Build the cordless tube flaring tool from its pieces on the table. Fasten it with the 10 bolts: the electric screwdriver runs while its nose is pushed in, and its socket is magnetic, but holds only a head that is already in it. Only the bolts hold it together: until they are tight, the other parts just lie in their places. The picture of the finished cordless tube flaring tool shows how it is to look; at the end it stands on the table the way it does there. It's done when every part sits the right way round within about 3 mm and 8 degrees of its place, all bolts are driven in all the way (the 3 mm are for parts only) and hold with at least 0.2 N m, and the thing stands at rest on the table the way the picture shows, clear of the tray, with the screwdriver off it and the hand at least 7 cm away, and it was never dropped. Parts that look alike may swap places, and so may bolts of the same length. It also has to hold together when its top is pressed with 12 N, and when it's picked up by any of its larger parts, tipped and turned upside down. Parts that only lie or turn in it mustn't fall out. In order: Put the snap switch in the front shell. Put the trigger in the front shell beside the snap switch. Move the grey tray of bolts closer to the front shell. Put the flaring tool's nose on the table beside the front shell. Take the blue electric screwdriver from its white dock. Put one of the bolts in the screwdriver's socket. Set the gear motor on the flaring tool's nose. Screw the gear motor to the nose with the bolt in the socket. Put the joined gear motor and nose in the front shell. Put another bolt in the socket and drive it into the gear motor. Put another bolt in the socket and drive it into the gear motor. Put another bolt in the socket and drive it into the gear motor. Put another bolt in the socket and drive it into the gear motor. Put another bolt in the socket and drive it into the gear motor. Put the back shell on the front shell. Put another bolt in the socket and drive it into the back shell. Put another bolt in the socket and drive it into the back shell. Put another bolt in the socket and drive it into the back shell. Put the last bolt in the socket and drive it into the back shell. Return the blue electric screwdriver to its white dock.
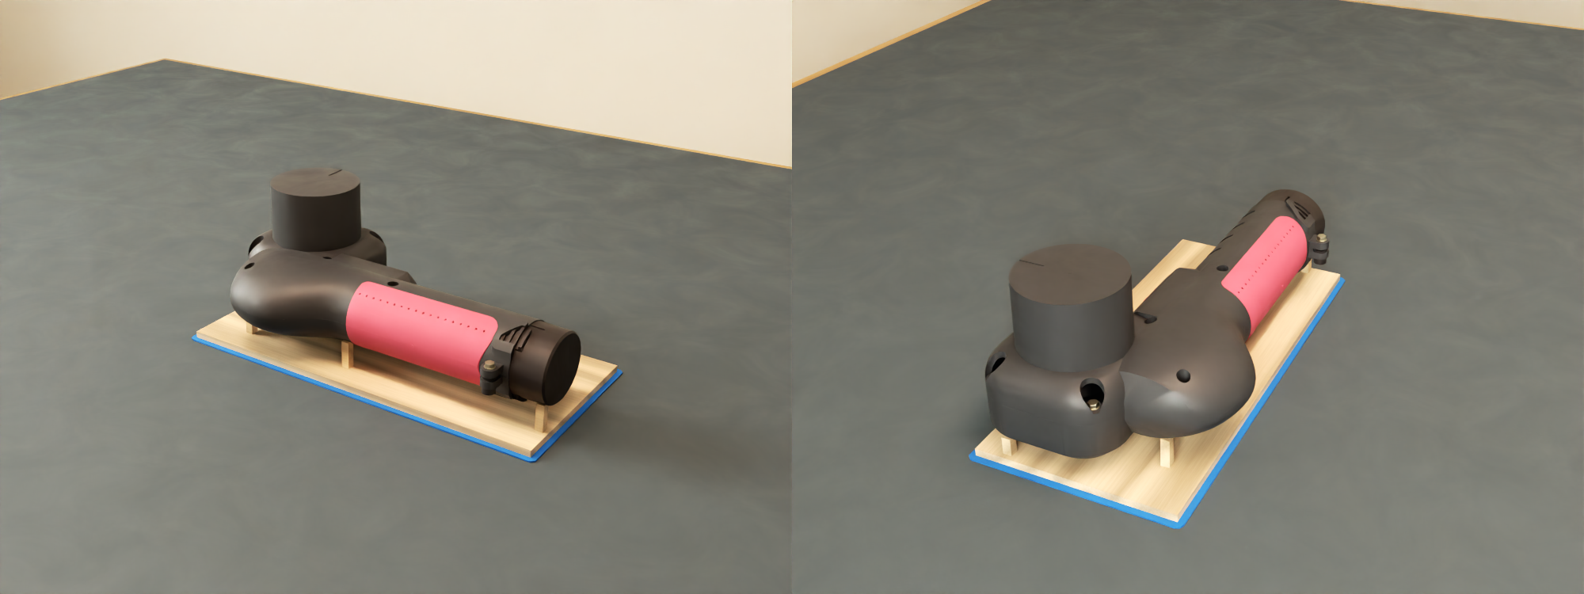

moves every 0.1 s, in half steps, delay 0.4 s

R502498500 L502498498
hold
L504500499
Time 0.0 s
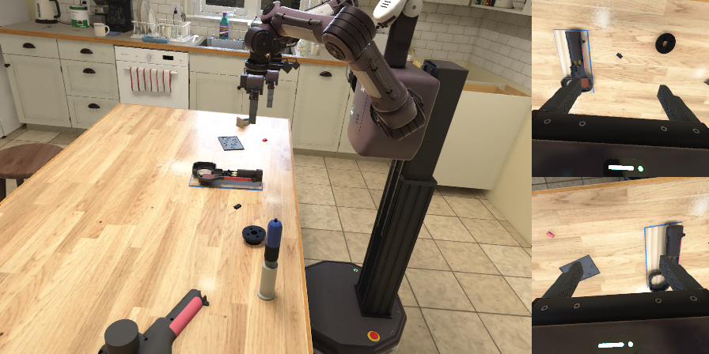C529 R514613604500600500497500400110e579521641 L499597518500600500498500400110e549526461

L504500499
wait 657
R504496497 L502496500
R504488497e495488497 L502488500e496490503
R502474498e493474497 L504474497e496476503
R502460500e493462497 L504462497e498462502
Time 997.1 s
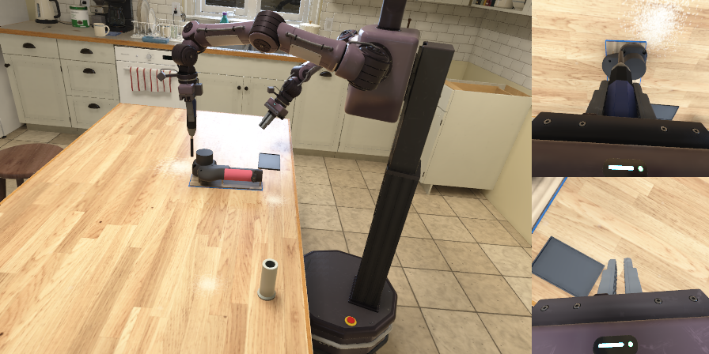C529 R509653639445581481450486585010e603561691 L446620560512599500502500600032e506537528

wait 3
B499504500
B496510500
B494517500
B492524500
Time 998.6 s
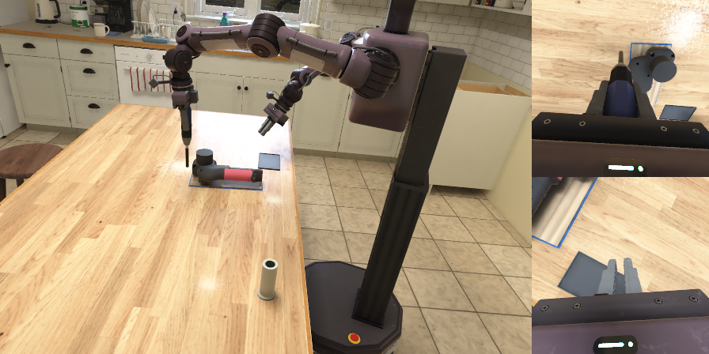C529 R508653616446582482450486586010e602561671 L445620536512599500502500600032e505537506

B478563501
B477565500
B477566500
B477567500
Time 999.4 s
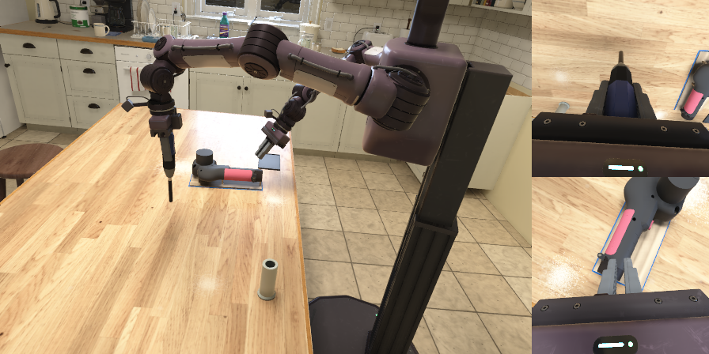C529 R506653558446582482450486585010e600561614 L443620478512599500502500600032e503537450

B480556500
L506496501 B481553500
B482548500
B484544500
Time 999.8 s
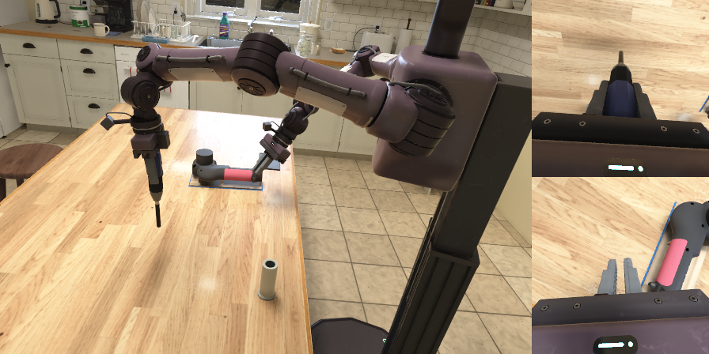C529 R505653528446582482450486585010e598561583 L442620447512599500502500600032e502537419

B487538500
B489533500
B491526500
B493520500
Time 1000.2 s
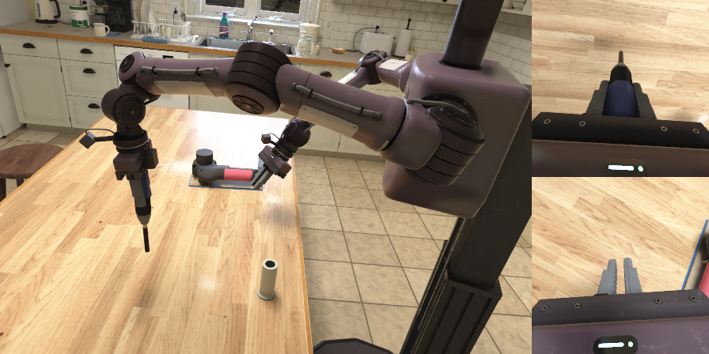C529 R504653503446582482450486585010e598561558 L441620423512599500502500600032e502537394

B495513500
B498507500
hold
hold
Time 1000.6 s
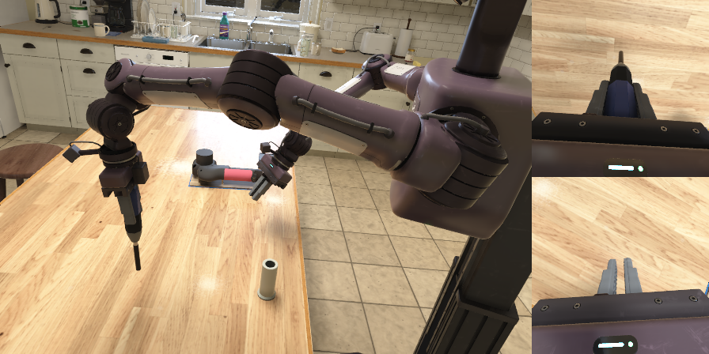C529 R503653489446582482450485585010e597561542 L440620408512599500502499600032e501537378

hold
hold
hold
hold
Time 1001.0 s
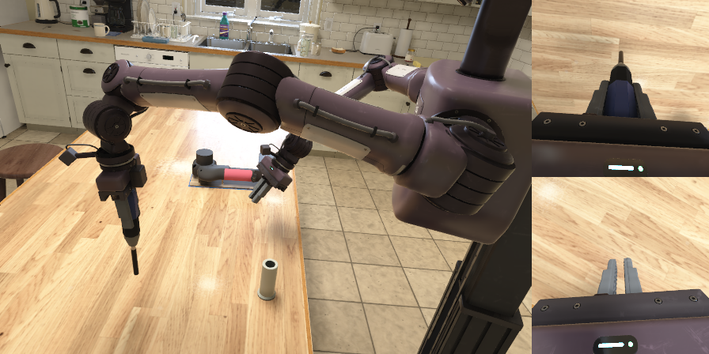C529 R503653486446582482450486585010e597561538 L440620406512599500502500600032e501537374

hold
hold
hold
hold
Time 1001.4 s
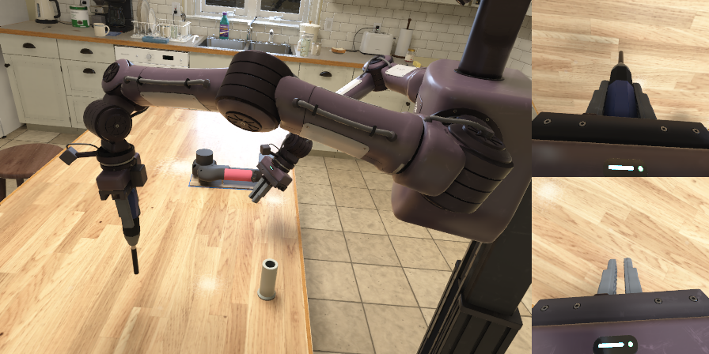C529 R504653486446582482450486585010e597561538 L440620406512599500502500600032e501537374

L506496497
hold
hold
hold
hold
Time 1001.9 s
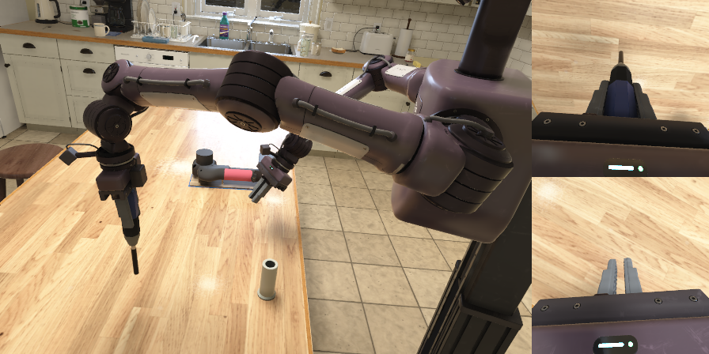C529 R503653486446582482450486585010e597561538 L440620406512599500502500600032e501537374

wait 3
L518496499
L535492502
L556488506
L577484511e504466442
L592482514
L599480517e511472449
